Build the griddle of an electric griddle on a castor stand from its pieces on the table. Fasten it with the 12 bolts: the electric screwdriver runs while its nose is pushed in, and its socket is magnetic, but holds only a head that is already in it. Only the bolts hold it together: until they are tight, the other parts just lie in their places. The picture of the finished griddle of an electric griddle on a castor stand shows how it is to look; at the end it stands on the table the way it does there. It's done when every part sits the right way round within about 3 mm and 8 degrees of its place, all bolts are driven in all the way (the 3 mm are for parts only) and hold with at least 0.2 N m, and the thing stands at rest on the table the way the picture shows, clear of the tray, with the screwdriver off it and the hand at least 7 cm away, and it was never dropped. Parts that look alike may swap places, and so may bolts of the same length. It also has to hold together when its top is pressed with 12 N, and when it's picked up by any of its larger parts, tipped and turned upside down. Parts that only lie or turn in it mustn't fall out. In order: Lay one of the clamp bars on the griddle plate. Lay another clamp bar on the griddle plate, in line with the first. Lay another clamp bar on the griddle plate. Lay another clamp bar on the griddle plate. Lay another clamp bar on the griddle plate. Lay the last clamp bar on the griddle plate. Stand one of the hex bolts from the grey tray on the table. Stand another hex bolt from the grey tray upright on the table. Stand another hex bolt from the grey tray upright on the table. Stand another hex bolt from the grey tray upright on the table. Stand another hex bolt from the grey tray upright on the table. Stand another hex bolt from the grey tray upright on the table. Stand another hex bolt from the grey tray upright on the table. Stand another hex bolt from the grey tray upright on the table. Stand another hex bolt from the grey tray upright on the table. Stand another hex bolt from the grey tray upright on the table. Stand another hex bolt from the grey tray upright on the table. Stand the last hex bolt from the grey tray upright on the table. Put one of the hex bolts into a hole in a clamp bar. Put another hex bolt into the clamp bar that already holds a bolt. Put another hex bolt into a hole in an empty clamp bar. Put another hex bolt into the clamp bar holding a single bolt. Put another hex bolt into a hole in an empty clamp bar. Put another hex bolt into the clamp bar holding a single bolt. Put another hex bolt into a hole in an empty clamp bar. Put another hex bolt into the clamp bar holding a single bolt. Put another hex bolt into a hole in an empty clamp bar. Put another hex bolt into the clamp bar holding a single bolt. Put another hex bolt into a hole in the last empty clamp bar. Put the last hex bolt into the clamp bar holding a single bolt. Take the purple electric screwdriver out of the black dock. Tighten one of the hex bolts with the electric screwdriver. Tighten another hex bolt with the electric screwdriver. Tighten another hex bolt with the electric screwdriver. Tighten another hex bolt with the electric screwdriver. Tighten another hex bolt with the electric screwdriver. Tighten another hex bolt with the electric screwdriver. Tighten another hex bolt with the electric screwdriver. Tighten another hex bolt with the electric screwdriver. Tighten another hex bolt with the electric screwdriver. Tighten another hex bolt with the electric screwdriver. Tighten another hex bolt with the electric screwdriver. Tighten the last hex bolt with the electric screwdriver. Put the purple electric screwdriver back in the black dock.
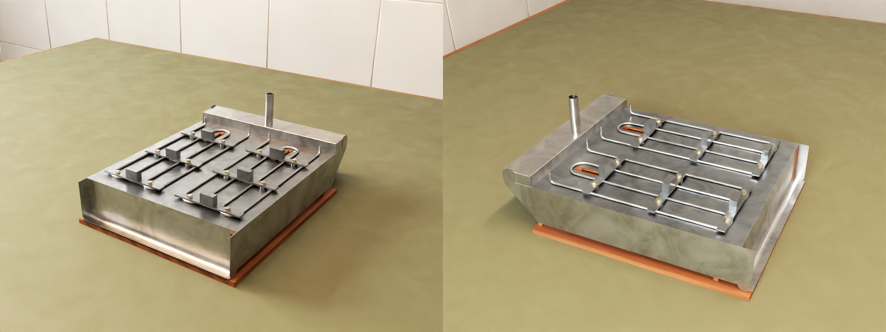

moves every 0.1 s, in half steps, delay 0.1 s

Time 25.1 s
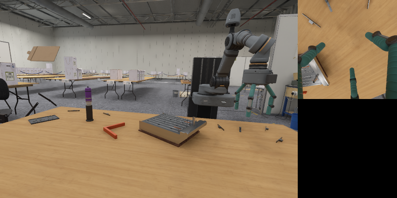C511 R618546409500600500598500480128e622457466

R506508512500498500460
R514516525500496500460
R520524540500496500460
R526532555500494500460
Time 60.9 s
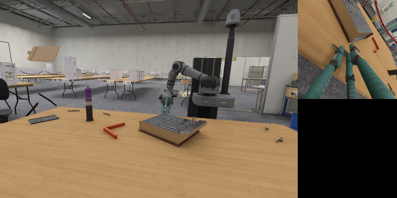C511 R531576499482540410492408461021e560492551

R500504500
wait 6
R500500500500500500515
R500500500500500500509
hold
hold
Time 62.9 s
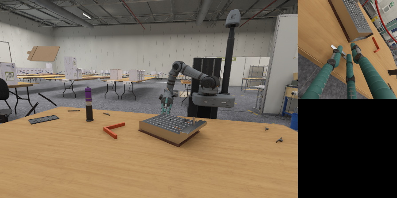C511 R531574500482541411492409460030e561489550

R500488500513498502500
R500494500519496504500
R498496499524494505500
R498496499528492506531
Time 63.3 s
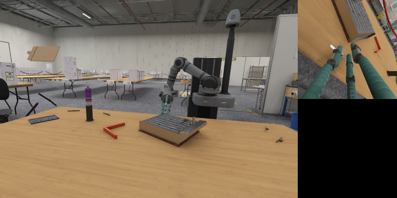C511 R531572500483553417496415447030e564481543

R500496500532492504500
R500496500535490504500
R500496500535490504500
R500496500534488505500
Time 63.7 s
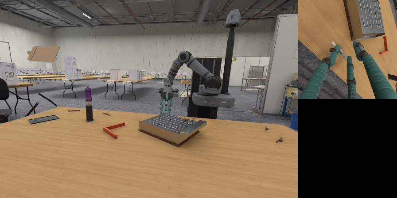C511 R531571499487572431503431428056e570471532

R500496500534488505500
R500496497535488504500
R500496497534488501500
R500496500534488501500
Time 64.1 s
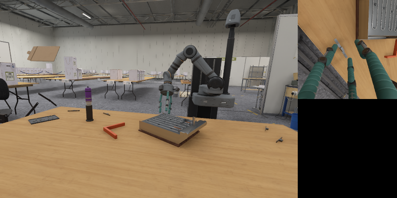C511 R531570499491587451512452413061e576464520

R497496500533486500500
R498496499533486500500
R498496499534486498500
R501496498532486497500
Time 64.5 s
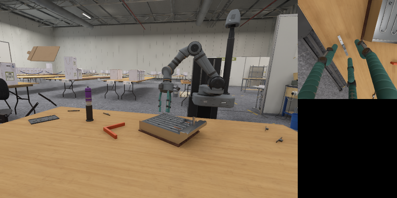C511 R531569499495596474521475405061e579460510

R498498499530486497500
R498498499527488498500
R498498499524490498500
R501500498517492498500
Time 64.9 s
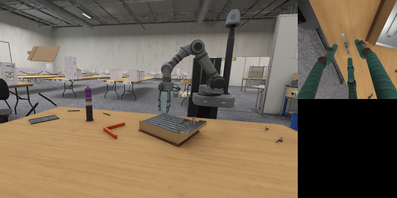C511 R530569499499600494530495405061e579460503

R501506498511496498500
R500510500506498499500
R500510500
hold
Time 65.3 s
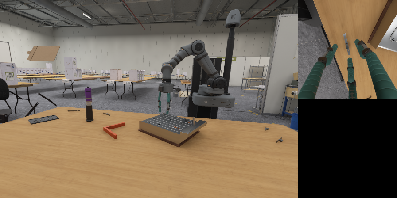C511 R530570498500600499532500405061e578461501

R502502501
hold
hold
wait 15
R500500500501500498460
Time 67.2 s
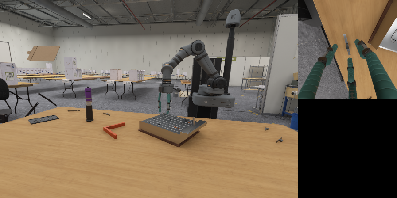C511 R531571499500600499532499405061e578461501

R500504500
R499508502500500500500
R499514502
R497520500497500500500
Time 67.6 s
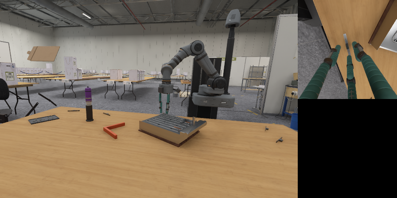C511 R530572499500600500532500405033e577462501

R497522500
R499518502
R500516500
R498516499
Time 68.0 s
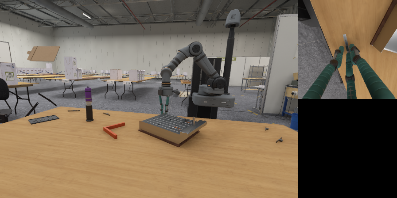C511 R530576499500600498532498405021e575464502

R500514500
R500510500
hold
hold
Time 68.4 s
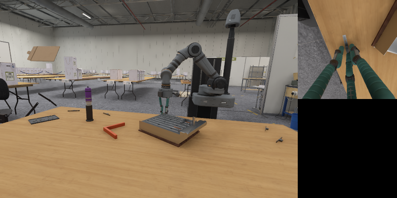C511 R530579499500600498532498405021e573465502

R500500500
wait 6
R500500500500500500478
hold
hold
hold
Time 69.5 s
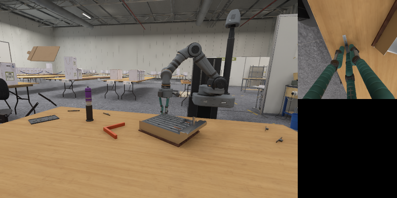C511 R530579499500600498532498405014e573465502

hold
hold
hold
hold
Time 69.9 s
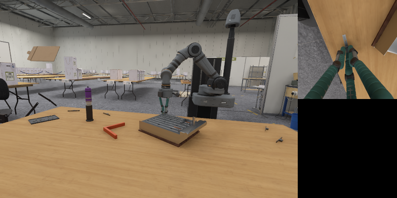C511 R530579499500600498532498405010e573465502

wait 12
R500498500
R500492500
R500484500
R500474500
R500466500
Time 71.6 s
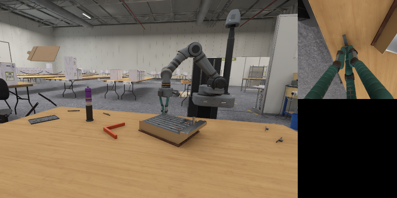C511 R530576499500600498532499405010e575463502

R500456500
R500446497
R501442496500502500500
R502446491500508500500
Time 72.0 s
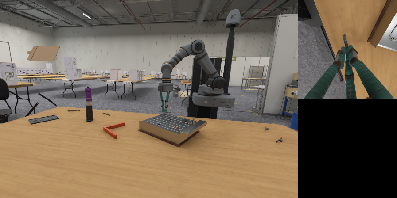C511 R530566498499600498532499405010e580459502

R500458483500514497500
R499474472500522497500
R500490460500528500500
R503498452500532500500
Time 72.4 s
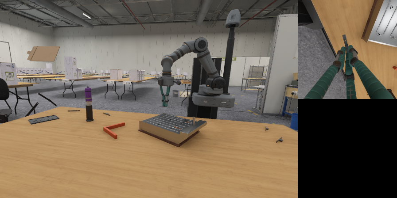C511 R530558494500600498519498402010e583457499

R504498451500536500500
R503500450500538500500
R501500448500538500500
R501500448500538500500
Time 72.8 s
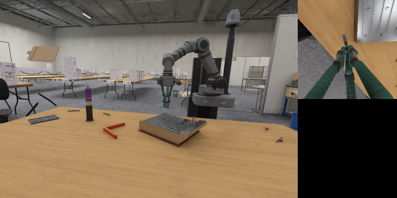C511 R531557483500600499491499400010e583459494

R502500447500538500500
R502500447499538502500
R503500450497538500500
R503500450498538499500
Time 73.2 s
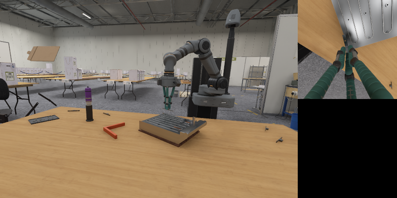C511 R531557471500600499463499407010e582461489

R501500448500538500500
R502500447500538500500
R502500447499538502500
R503500450499538502500
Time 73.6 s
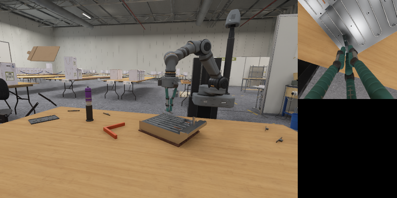C511 R531557461500600500440500420010e582463485

R503500450499538502500
R503500450500538500500
R501500448500538500500
R501500448498538499500
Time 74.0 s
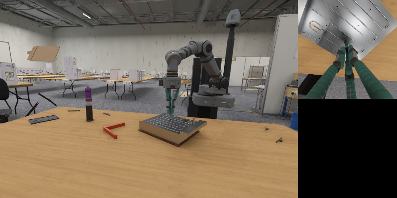C511 R532557449500600500417500444010e580468477

R501500448497536500500
R501500448499538502500
R501500448500538500500
R501502448500538500500
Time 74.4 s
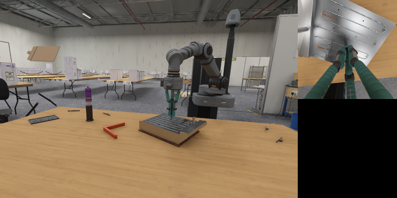C511 R533557439500600500406500467010e579471472

R502502451499538502500
R503500450499538502500
R503498450500536500500
R502500454500534500500
